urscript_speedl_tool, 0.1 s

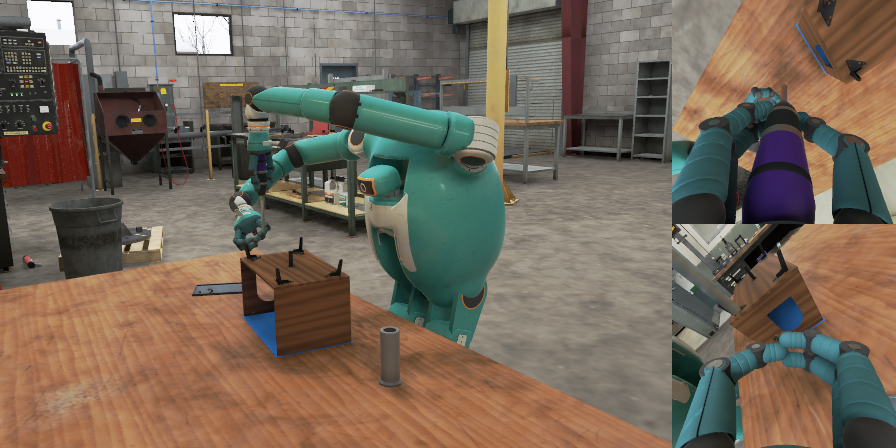R -244 399 1699, 30 36 -89, -86 50 -8, 0, tips 0 -5 128, 12 4 129, -12 4 130. L -217 227 1675, -3 100 3, -32 2 -95, 21, tips 0 19 144, 12 -19 146, -12 -17 146. Base. Camera 1319, -1 20 98, 100 3 0

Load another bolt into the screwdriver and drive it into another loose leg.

speedl(in_tool([0.008, -0.098, 0.074, 0.69, 0.57, 0.94]), a=5) # right
rq_move(255) # right
set_thumb([0.000, 0.011, 0.000]) # right
set_index([0.000, 0.000, 0.000]) # right
set_middle([0.000, 0.000, 0.000]) # right
speedl(in_tool([0.000, 0.000, 0.000, 0.00, 0.00, 0.00]), a=5) # left
rq_move(243) # left
set_thumb([0.000, 0.000, 0.000]) # left
set_index([0.000, 0.000, 0.000]) # left
set_middle([0.000, 0.000, 0.000]) # left
set_base([0.000, 0.000, 0.00])
